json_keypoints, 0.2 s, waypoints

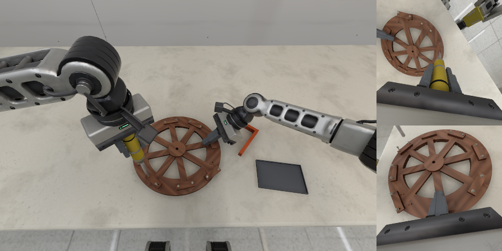R 433 -65 26, -15 66 -74, 97 23 0, 0. L 308 126 204, 0 0 -100, -60 80 0, 30. Base. Head 0 53. Camera 113 0 546, 60 0 -80, 0 -100 0
{"right": {"points": [451.5, -143.8, 114.6, 423.2, -67.0, 26.4, 442.7, -62.3, 26.4]}, "left": {"points": [308.2, 125.9, 324.4, 293.4, 145.9, 204.4, 323.4, 105.9, 204.4]}, "base": [0.0, 0.0, 0.000], "head": [0.001, 0.925]}

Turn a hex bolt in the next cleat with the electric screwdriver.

{"right": {"points": [449.2, -142.6, 108.0, 421.3, -67.0, 18.5, 440.7, -62.5, 18.5]}, "left": {"points": [308.0, 126.8, 325.2, 297.4, 141.9, 204.9, 321.4, 110.0, 205.4]}, "base": [-0.1, 0.0, 0.000], "head": [-0.015, 0.925]}
